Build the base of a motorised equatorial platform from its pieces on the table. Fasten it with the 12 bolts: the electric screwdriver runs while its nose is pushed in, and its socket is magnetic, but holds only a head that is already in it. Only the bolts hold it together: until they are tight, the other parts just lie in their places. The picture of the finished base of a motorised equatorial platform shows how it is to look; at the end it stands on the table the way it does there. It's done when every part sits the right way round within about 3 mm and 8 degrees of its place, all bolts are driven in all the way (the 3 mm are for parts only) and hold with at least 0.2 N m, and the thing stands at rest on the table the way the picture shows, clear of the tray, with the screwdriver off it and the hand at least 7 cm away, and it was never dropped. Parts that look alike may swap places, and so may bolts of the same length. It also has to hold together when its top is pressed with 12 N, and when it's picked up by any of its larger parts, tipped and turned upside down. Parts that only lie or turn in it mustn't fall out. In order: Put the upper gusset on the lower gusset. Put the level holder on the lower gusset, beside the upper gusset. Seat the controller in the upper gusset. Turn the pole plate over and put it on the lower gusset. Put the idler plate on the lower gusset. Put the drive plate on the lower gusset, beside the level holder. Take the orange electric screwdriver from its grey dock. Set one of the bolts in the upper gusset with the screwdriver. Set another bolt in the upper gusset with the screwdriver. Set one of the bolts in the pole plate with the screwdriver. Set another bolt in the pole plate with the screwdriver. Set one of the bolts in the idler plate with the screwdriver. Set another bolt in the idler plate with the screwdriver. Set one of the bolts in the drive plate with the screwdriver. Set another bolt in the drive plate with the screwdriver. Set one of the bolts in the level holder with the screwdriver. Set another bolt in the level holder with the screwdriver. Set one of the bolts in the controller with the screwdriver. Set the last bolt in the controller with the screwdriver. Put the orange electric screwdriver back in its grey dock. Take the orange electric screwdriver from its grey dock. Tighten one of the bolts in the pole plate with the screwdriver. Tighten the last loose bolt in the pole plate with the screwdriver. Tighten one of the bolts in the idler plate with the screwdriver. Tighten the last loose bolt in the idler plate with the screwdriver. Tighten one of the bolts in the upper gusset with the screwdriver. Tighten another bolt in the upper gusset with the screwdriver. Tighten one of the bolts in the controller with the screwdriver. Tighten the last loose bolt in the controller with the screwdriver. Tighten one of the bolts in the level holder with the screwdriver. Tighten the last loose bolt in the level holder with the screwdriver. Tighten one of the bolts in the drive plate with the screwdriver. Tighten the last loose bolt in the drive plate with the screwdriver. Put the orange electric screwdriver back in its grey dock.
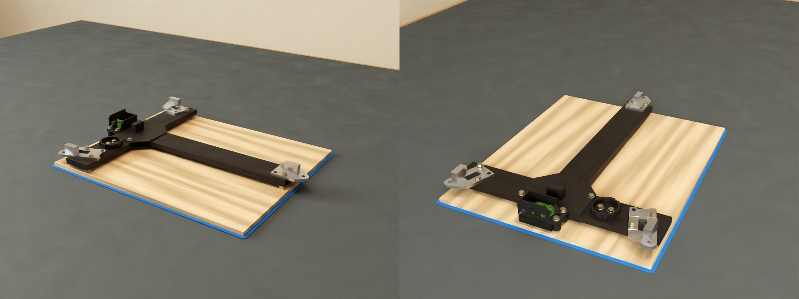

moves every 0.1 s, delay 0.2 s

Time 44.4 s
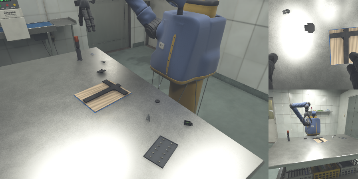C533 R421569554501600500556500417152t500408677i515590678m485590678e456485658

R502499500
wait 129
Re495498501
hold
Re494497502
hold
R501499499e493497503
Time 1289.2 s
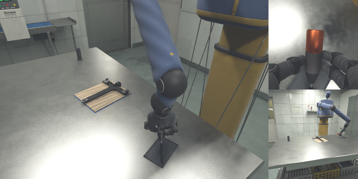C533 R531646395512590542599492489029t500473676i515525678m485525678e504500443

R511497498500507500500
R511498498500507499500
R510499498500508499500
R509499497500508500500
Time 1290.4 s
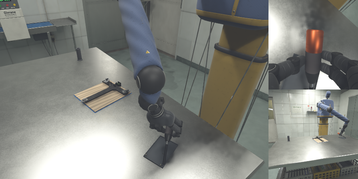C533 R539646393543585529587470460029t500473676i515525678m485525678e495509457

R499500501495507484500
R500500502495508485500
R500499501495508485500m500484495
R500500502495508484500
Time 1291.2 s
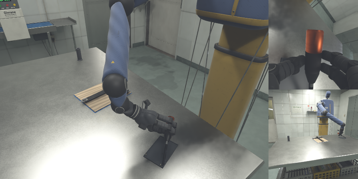C533 R538646393582557502550429451029t500473676i515525678m485524678e487528480

R501500501495508485500
R501500502495508484500
R500501503496507485500
R501501502496506488500
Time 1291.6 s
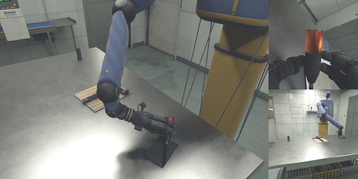C533 R538646393592539491530418452029t500473676i515525678m485524678e490534483

R502499500498504493500
R503498500500500501500
R502497499502496508500
R501496499504495511500
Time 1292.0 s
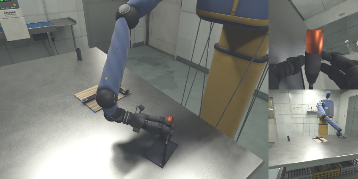C533 R538646393595525483515412454029t500473676i515524678m485524678e494541484

R502496499504494513500
R502496499504493514500
R501496499504494513500e494479487
R501497499503495511500
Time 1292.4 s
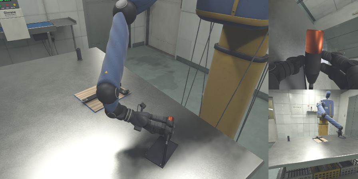C533 R538646393591541492533419452029t500473676i515524678m485524678e490536484

R502497500502496508500
R502496500
R501494502501499502500
R500493505
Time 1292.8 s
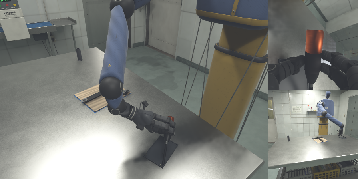C533 R538646393584554500547426451029t500473676i515524678m485524678e488529481

R499492508500500500500
R498493512
R497494513
R497496511
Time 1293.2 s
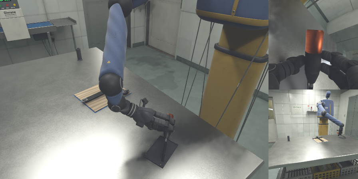C533 R537643396584554501548427451029t500473676i515524678m485524678e484527485

R498497506
R501498502
hold
hold
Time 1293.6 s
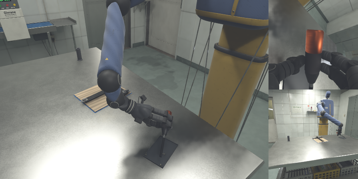C533 R536642399584554501548427451028t500473676i515524678m485524678e483527488

hold
hold
hold
hold
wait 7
